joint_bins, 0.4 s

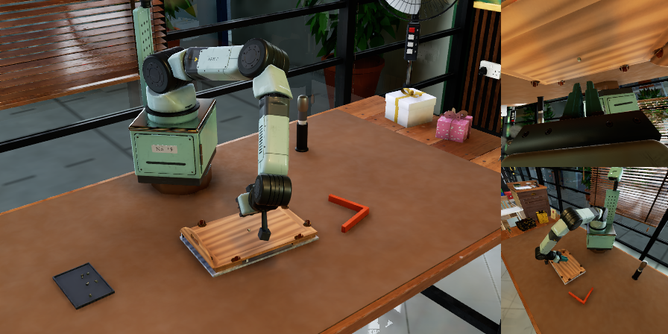R joints 29 72 -33 84 -147 -87 -16, 265 -302 87, -38 65 -66, -87 -50 0, 11. Camera 485 -1601 875, -14 88 -45, 99 15 -2

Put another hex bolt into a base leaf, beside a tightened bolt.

134 140 131 108 123 102 133 30
